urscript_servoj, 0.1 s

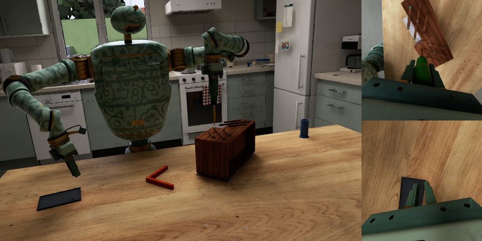R joints 89 49 -103 89 -104 73 -105, 512 -251 104, -1 24 -97, 85 51 12, 16. L joints 116 67 -95 117 -119 120 -80, 411 315 325, 0 -1 -100, 100 0 0, 35. Torso joints 325. Base. Camera 1479 -29 538, -94 17 -28, 20 98 -7
servoj([1.5564, 0.8555, -1.7952, 1.5513, -1.8113, 1.2768, -1.8348]) # right
rq_move(219) # right
servoj([2.0229, 1.1733, -1.6501, 2.0453, -2.0700, 2.0993, -1.4035]) # left
rq_move(175) # left
set_torso([0.325])
set_base([0.000, 0.000, 0.0000])

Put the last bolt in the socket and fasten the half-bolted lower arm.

servoj([1.5761, 0.7876, -1.8736, 1.4879, -1.9190, 1.3138, -1.8550]) # right
servoj([2.0206, 1.1741, -1.6496, 2.0476, -2.0707, 2.0966, -1.4010]) # left
rq_move(198) # left
set_base([0.000, 0.000, 0.0001])
